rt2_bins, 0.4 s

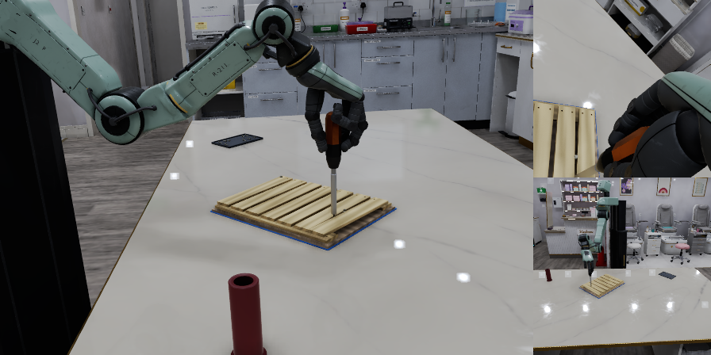R 494 529 177, 0 -4 -100, 26 96 -4, 19, tips 19 36 148, 30 72 149, 8 76 149, -14 51 67. Base. Camera 1287 -96 445, -82 48 -32, 52 85 -5

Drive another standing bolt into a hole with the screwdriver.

0 131 132 145 128 128 128 245 128 128 128 128 128 128 128 128 128 128 128 128 128 128 128
